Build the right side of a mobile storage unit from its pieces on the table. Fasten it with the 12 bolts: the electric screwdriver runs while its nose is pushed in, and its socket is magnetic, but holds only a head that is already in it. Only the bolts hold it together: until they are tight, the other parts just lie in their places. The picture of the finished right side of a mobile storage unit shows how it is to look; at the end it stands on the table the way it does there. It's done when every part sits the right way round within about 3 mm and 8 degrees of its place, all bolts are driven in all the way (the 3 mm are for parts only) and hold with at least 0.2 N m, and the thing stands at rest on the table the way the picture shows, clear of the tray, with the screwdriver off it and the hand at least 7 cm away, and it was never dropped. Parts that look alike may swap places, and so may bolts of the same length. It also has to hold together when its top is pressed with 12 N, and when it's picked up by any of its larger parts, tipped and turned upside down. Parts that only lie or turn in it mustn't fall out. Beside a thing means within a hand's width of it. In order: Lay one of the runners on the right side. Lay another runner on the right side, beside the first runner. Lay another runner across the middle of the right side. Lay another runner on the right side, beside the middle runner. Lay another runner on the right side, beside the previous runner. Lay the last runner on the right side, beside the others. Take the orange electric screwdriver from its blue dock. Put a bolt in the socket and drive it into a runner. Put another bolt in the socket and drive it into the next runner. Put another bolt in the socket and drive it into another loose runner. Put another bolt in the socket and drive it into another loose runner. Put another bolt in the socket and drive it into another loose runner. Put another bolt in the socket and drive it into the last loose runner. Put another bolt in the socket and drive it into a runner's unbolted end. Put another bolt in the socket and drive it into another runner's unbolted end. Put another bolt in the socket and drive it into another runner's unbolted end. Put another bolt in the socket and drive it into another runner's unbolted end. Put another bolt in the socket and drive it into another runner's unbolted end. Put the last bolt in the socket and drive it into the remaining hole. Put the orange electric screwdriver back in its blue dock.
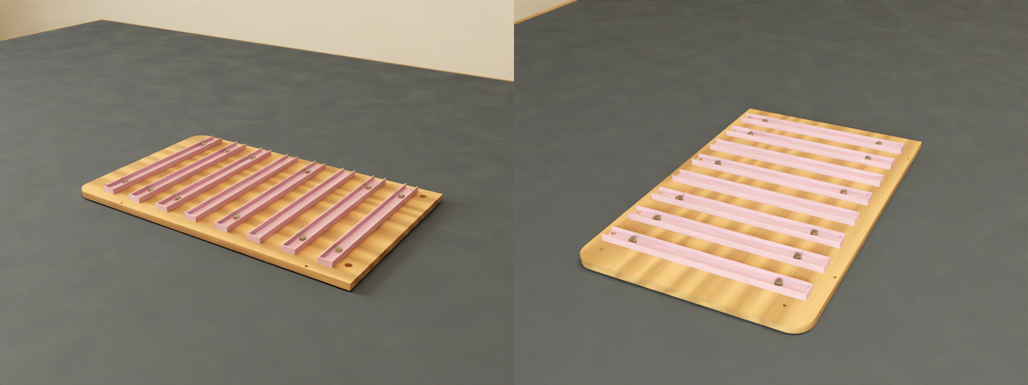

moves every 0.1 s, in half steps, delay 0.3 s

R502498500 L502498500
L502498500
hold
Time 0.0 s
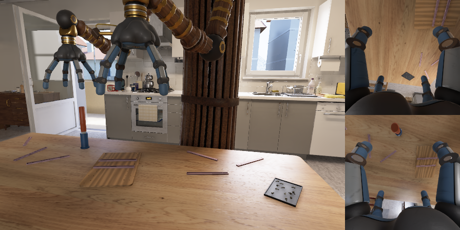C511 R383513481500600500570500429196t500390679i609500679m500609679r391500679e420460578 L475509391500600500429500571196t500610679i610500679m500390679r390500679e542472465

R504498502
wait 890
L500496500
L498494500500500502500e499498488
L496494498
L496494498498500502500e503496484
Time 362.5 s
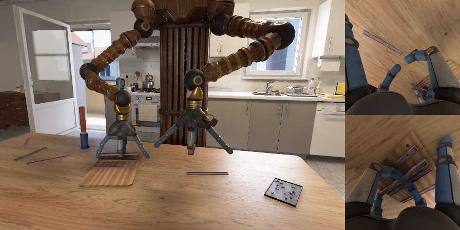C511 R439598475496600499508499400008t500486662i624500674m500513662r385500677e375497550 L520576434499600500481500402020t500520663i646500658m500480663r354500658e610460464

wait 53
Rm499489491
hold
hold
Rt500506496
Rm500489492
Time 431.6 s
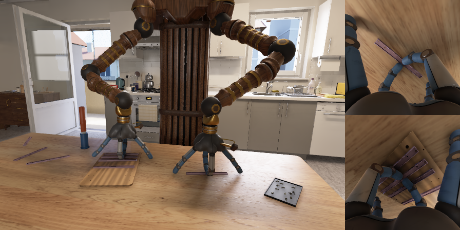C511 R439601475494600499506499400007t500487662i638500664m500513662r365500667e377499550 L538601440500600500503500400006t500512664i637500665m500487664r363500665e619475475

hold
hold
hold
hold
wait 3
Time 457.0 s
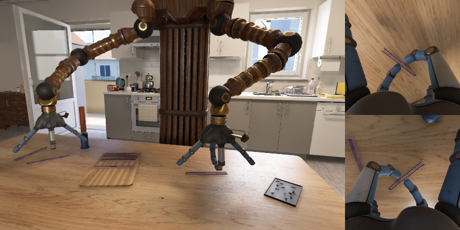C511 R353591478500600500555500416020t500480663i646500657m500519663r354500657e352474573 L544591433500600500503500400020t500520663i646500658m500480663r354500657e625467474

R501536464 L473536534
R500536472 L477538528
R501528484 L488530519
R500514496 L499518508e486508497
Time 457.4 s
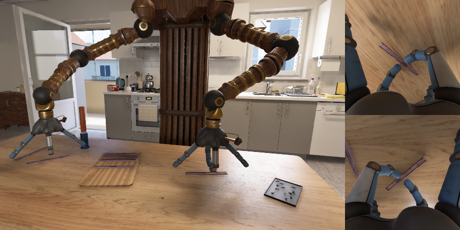C511 R352597472501600500555500416020t500480663i646500657m500519663r354500657e356477564 L539597438500600500503500400020t500520663i646500658m500480663r354500657e621472475

L502508502
hold
R502498502
R502500502500500502500t500503500m500497500 Lt500497500m500503500
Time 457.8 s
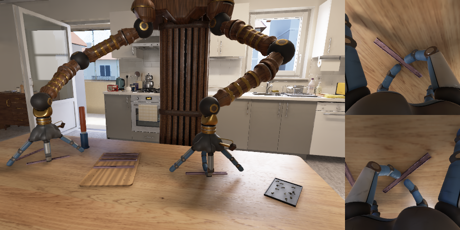C511 R352602470500600500555500416020t500480663i646500657m500519663r354500657e358480561 L537602440500600500503500400020t500520663i646500658m500480663r354500657e618475475

Rt500505500m500495500 Lt500495500m500505500
Rt500505500m500495500 Lm500505500
R502496500t500505500m500495500 Lt500495500m500506499
Rt500505500m500495500 Lt500495500m500506499
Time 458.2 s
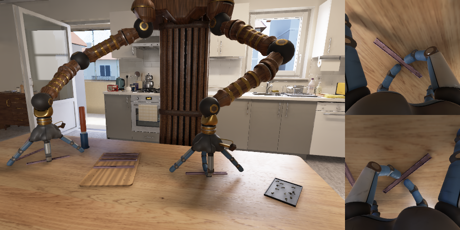C511 R352602470500600500555500416013t500484663i646500657m500516663r354500657e358480561 L537602440500600500503500400014t500517663i646500658m500483663r354500657e618475475

Rt500505500m500495500 Lt500495500m500505500
R502498502t500501499i499500501m500498498r501500501 Lt500500499m500501500
Ri496500504m500498497r504500504 Lt500499498i497500502m500502497r502500502
Ri494500505r506500505 Li495500504r503500503
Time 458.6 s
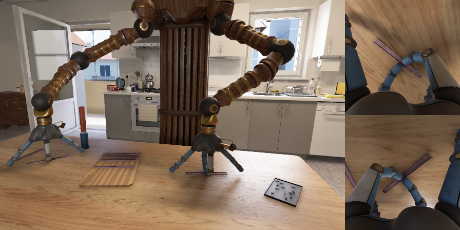C511 R352602470500600500555500416006t500488664i646500657m500513664r354500657e358480561 L537602440500600500503500400006t500513664i646500658m500487664r354500657e618475475

Ri494500505r505500504 Lt500497499i494500505m500503498r504500503
Ri497500502 Lr504500503
Ri497500502r503500503 Li496500503
Ri497500502m500499499 Li497500503r505500504
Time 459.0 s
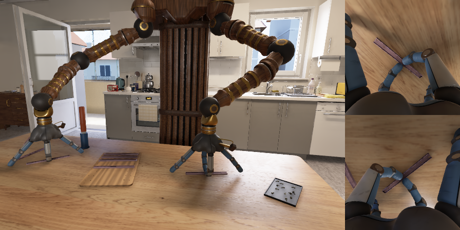C511 R352602470500600500555500416006t500487663i640500663m500513663r360500662e358480561 L537602440500600500503500400006t500513663i641500662m500487663r358500661e618475475

Rr503500502
Rr500500499
Rr499500499 Li502500499
Rr501500500
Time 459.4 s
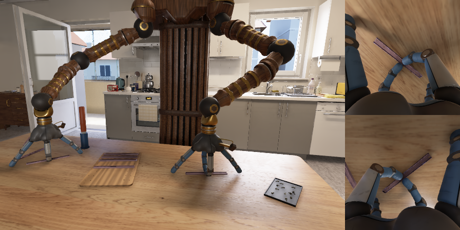C511 R352602470500600500555500416007t500487663i637500664m500513663r363500665e358480561 L537602440500600500503500400006t500512663i638500664m500487663r362500664e618475475

hold
Rt500502499
hold
Rr499500500
Rt500501499m500498499
hold
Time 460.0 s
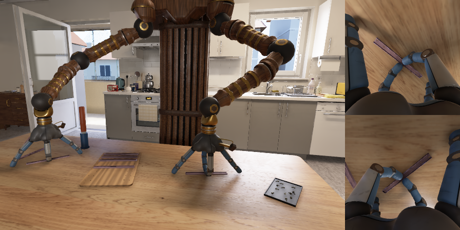C511 R352602470500600500555500416006t500487663i637500664m500513663r364500665e358480561 L537602440500600500503500400006t500512663i639500664m500487663r363500665e618475475

hold
hold
hold
hold
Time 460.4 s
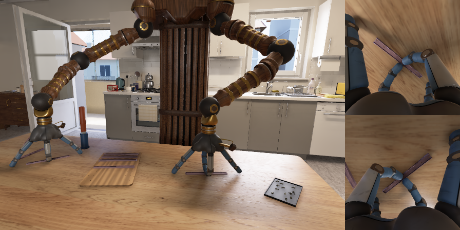C511 R352602470500600500555500416006t500487663i637500664m500513663r363500665e358480561 L537602440500600500503500400006t500512663i639500664m500487663r363500665e618475475

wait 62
Rt500502498 Lm500504497
R502496502i498500502r502500501 L502498502i501500499m500505497r502500501
R502492502i497500503r503500502 L502496502r503500502
R502490500i496500503m500497499r504500502 L502490502i500500499r503500502
R500488500r503500502 L504482502i501500499r503500502
R500484502i499500500m500497498 L500472502502498500500
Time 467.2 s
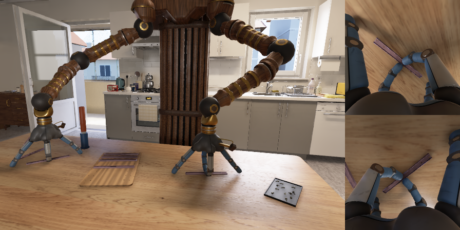C511 R352602470500600500555500416006t500488662i637500665m500514663r364500666e358479561 L537602440500600500503500400006t500513664i638500664m500487663r365500666e618475475

R502482502i499500501 L494462501502492500500i503500498
R502480500r501500501 L482468502500482500500
R502480500 L469484505500472500500
R500482502i499500500 L463496509500468500500
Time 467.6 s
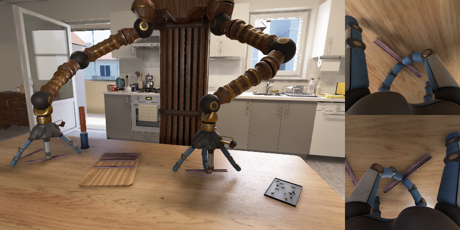C511 R352599470500600500555500416006t500488662i633500668m500514664r368500668e357478562 L537597441500600500504500400006t500513664i635500667m500487664r368500668e620472474

R502486502i501500499 L463498507500466500500
R502490502i500500499m500496497 L461500509500464500500
Rt500501499i499500500 L461500509498464500500
Ri499500501 L463498509498466500500
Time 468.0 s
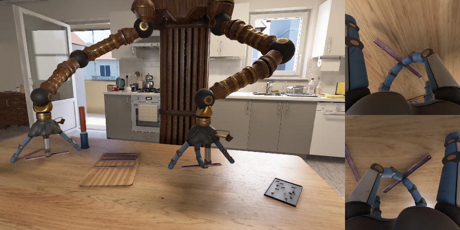C511 R352596470499600500555500416006t500488662i632500669m500514663r368500668e356477563 L530594442500600500526500403006t500513664i638500665m500487664r368500668e616476474

L463496507498466500500
Rm500497498 L463498507500466502500
L465498509500466502500
L463498509498464500500e468520499
